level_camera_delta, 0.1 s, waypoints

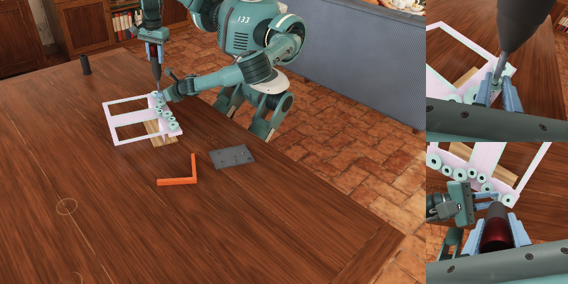R -209 537 1150, 0 100 1, -90 0 44, 38. L -201 693 1146, -67 50 54, 63 0 78, 18. Base. Camera 1554, 1 64 77, 100 -2 0

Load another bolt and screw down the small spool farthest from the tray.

R500503500499499500490 L497504503500500501500 B500500500
